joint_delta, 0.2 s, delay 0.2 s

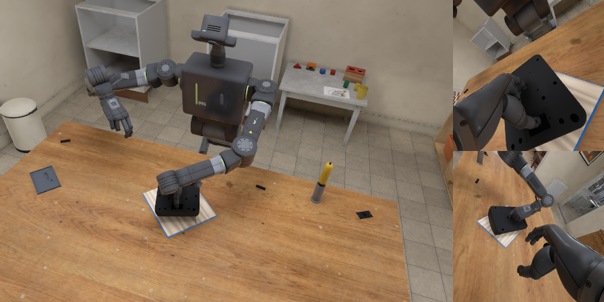R joints 57 67 -22 118 103 -90 -13, 381 -271 293, 0 0 -100, 50 86 0, 58, tips 15 10 124, 24 83 126, 7 84 125, -10 40 66, -21 39 60. L joints 79 2 -82 49 109 -102 -111, 461 -12 80, -2 2 -100, 95 32 -1, 46, tips 15 -5 125, 15 -87 125, 7 -45 62, -10 -43 56, -22 -42 51. Torso joints 262. Base. Camera 1322 364 1126, -75 -17 -65, -28 96 7

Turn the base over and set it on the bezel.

R500499500499500500500499t500500500i500501500r500500500l500500500 L496498499495497502495485t500496500i500504500m500501504r500501503l500500502 B500500500
